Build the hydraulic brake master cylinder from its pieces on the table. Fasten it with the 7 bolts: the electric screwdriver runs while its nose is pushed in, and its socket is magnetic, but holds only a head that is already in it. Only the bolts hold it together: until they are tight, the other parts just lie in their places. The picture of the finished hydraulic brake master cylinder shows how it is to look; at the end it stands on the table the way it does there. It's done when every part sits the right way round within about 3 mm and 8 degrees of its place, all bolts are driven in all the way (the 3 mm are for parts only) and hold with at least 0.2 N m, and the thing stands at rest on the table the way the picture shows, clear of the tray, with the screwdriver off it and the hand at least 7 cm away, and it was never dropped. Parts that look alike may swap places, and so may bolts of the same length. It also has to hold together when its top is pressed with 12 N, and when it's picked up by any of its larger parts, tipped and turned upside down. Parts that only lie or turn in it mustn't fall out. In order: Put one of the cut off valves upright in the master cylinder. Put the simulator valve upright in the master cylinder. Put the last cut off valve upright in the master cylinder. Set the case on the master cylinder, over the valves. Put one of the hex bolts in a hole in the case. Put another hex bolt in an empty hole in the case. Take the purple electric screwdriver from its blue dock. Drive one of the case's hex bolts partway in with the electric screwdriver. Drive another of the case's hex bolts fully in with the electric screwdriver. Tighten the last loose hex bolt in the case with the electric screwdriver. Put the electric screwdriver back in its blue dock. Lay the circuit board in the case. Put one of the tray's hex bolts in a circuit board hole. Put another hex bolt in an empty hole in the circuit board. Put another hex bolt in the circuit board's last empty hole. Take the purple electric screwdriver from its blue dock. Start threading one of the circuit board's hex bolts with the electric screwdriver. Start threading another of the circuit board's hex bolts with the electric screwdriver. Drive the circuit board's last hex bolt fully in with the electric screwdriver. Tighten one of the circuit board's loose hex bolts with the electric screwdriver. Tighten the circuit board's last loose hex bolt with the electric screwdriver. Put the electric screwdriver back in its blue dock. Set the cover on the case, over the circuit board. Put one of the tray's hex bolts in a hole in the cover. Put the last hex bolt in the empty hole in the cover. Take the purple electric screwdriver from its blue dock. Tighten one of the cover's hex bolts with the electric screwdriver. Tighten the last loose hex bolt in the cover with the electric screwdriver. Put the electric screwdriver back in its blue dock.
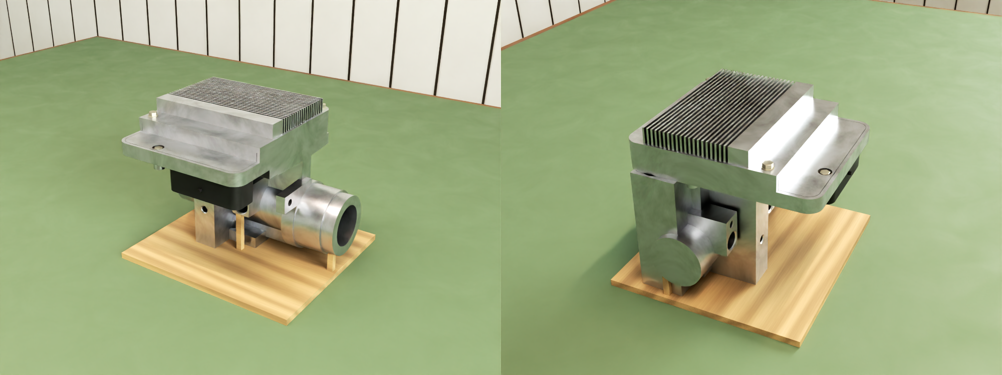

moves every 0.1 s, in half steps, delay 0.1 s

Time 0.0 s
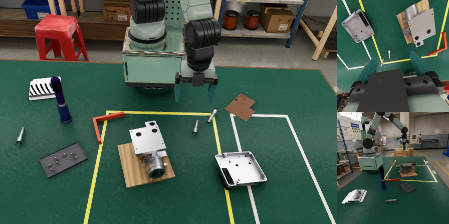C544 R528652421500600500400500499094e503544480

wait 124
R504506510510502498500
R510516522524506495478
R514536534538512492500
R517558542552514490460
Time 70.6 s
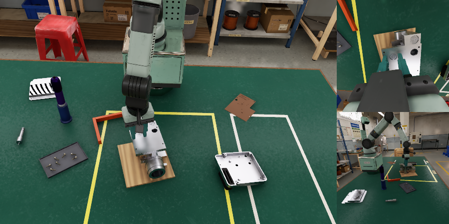C544 R484689414499600507595499531028e493563454

R501472498
R503476499
R500486500
R500494500
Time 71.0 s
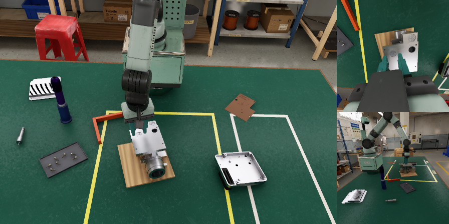C544 R485684414499600507595499531028e494560457

hold
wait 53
R497500501
R484490502500494500500
R467476501501484498500
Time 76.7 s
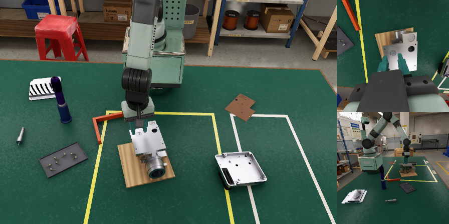C544 R484683414499600507595499531028e493559458

R445474503503466497500
R429480504503448497500
R426490505504440495500
R424496505504438495500
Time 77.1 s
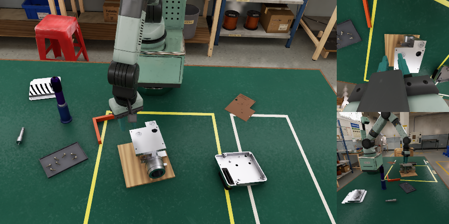C544 R474679415499600508585497553028e486557460

R428502506504436495500
R430502507502436494504
R430504505503436493500
R430506505505438493500e436514503
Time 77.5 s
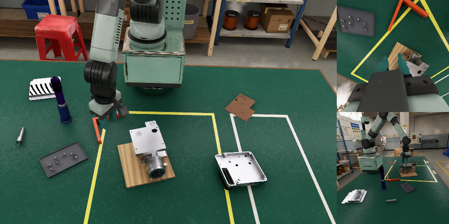C544 R457679416498599510550492586028e473557460

R429508504505438493500
R425508503505436493500
R427508504505436493500
R429510504503436493508
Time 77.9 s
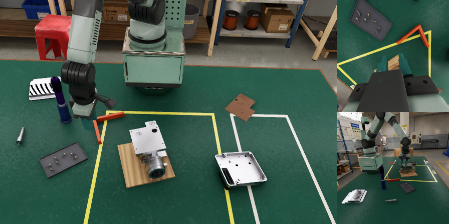C544 R442680417498599513505487599032e460561461

R428510506503436493500
R429508504503436493500
R429512504504438491500
R425516507504436491500
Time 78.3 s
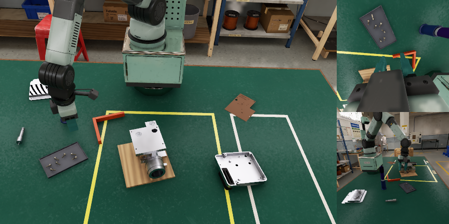C544 R427682418497599514458486590040e448565463

R427518508504436491500
R428518506503438493500e444536515
R423522507504438491500
R421524506504436491500
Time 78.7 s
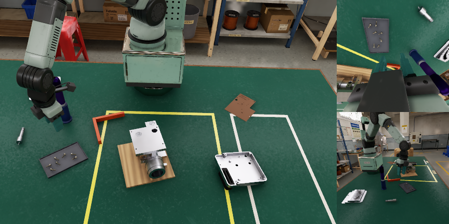C544 R411686419497599516421488560040e435573466

R420526503504438491500
R414528503504438491500
R408538507504438491500
R410548507504444491500
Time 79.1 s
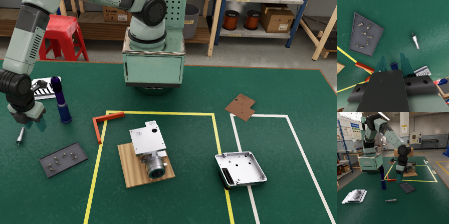C544 R392691420496598517402493516040e423584468

R417560506503458493500
R430570501502476496500
R452568501500488500500
R478556501
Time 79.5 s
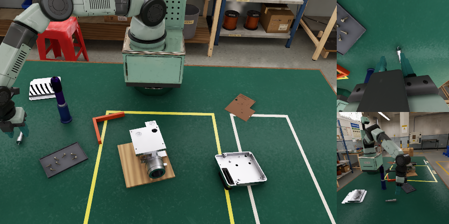C544 R374704421496598519401499485040e415604468

R491532501
R498512499
hold
hold
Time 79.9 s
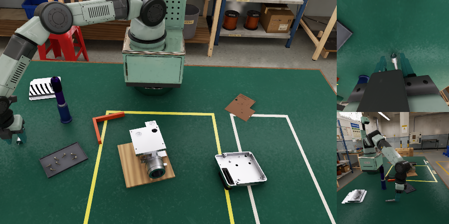C544 R371711422496598518402499483040e414611468

hold
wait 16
R498508499
R496520498501500498490
R496526498
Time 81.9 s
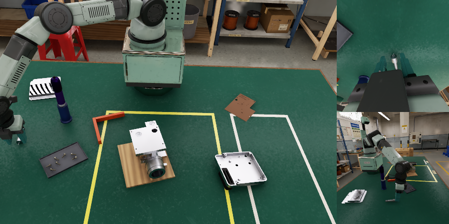C544 R371712421495598518402499483040e414611467

R498526499
R500518500
hold
hold
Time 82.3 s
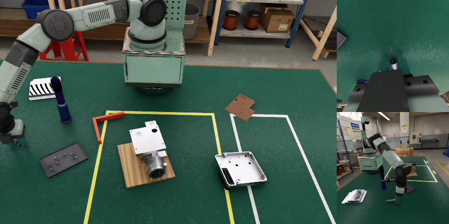C544 R371717421496598519402500483030e414617466

R500498500499500502480
hold
R500500500
hold
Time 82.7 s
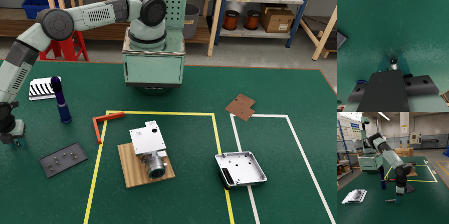C544 R371717421495598518402499483026e414616466

hold
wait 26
R500494500
R500476500
R501452498e495466511
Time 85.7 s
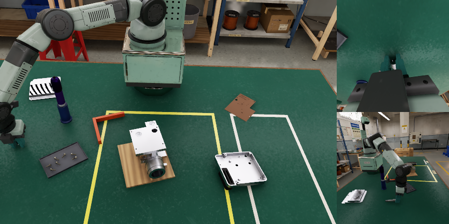C544 R371717421496598518402499483019e414616466

R507430499501498498500
R521422502501496494500
R544418499499490487500
R565424501499482478500
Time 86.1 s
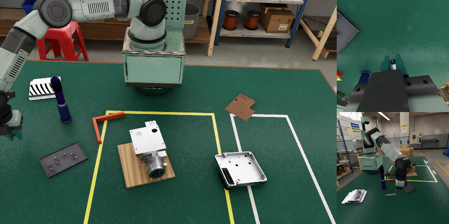C544 R373703421497598518402500481019e414605469

R583428498495476470500
R596438499494472463500
R598450498491468459500
R603454498488468458500
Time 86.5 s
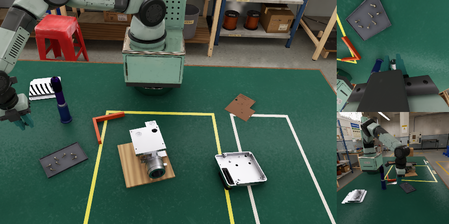C544 R390688421514598516408519465019e414592475

R605454499484466456500e482490538
R606456501482466455500
R610460501480468455500
R616464499476468455500
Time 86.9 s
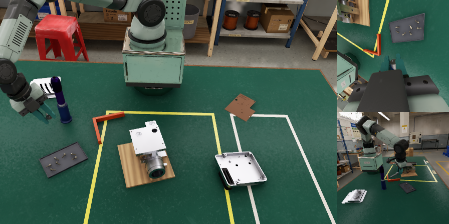C544 R412679421540591512429539441019e411588483

R614470498473470456500
R614472498471472455500
R614472496469474456500e473542523
R614474496468476458500
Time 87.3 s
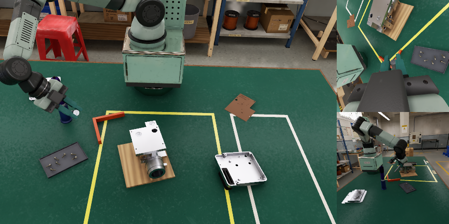C544 R437672421565576508459544420019e407591489

R610474497467478460500
R612476498465480459500
R609480499463482460500
R607484498464486463500
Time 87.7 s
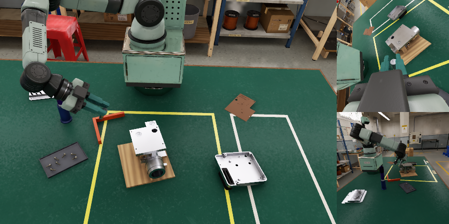C544 R461666421584555505486530406019e402601492

R611486499465488464500
R611488499468492467500e495588491
R607496500474496474500
R594506499483498484500
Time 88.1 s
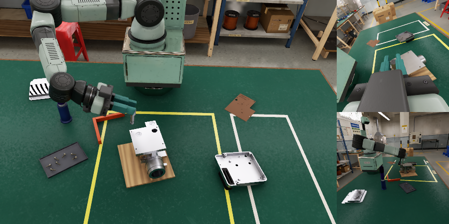C544 R484663421595532502500507400019e400618491

R566520498491498492500
R538524499
R515516500
hold
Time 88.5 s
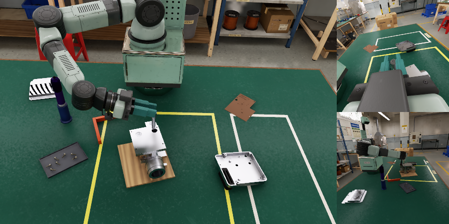C544 R499666421597525501502498400019e402627487

hold
hold
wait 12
R498506499
R498514499501500503500
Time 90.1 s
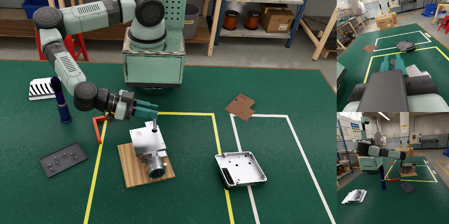C544 R500667421597525501501498400019e402628486

R500520500
R502524501
R500528500
R500526500
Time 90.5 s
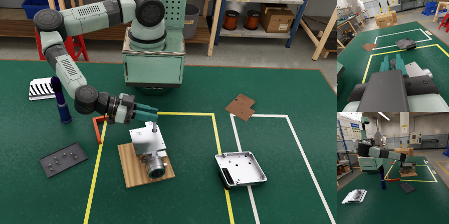C544 R500672421597526501501499400019e402630486

R500516500
hold
hold
hold
hold
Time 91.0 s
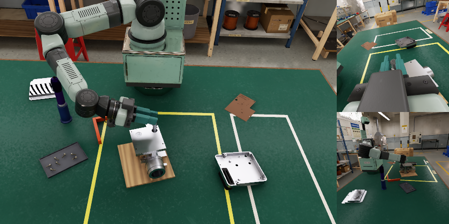C544 R500675421596526501501499400019e403632485

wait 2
R498500499
R498504499
R500506500
R500508500
R500512500
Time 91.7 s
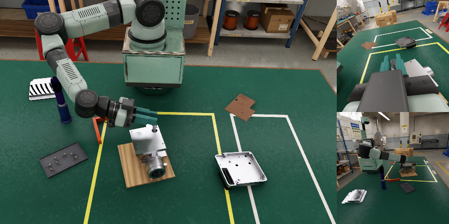C544 R499675421597526501501499400019e403632485

R500500500500500500500
hold
hold
R500500500
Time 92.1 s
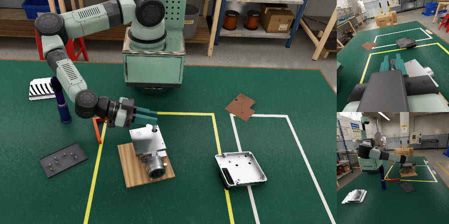C544 R499675421597526501502499400019e403633485

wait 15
R503502499
R502502501
R501502503
R498502504
